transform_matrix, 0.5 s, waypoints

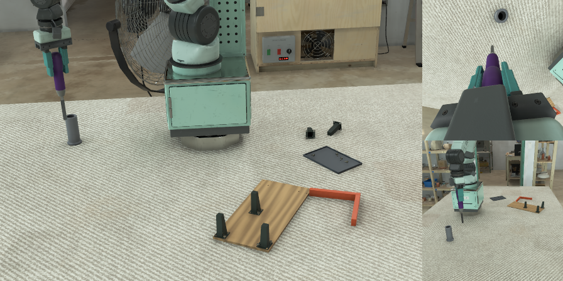R 77 -437 281, 0 0 -100, -54 84 0, 35. Camera 1819 -7 840, -91 0 -42, 3 100 -4
matrix: -0.840 -0.543 0.000 0.077 -0.543 0.840 -0.003 -0.437 0.002 -0.002 -1.000 0.281; gripper: 0.035

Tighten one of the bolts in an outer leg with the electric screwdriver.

matrix: -0.424 -0.906 0.003 0.260 -0.906 0.424 0.000 -0.373 -0.002 -0.003 -1.000 0.261; gripper: 0.025
